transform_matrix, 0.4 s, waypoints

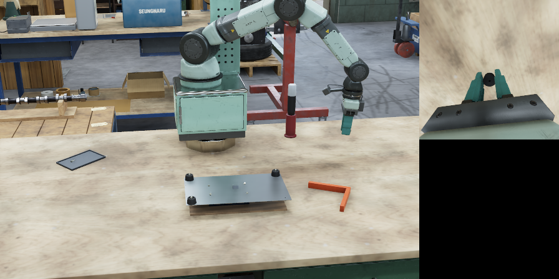R 176 470 95, -3 -9 -100, -97 24 0, 27. Camera 2013 -197 838, -92 9 -38, 10 99 -2
matrix: -0.242 -0.970 -0.026 0.176 -0.966 0.243 -0.086 0.470 0.090 0.004 -0.996 0.095; gripper: 0.027

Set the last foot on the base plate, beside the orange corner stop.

matrix: 0.009 -1.000 0.001 0.299 -0.975 -0.009 -0.220 0.365 0.220 0.000 -0.975 0.112; gripper: 0.023
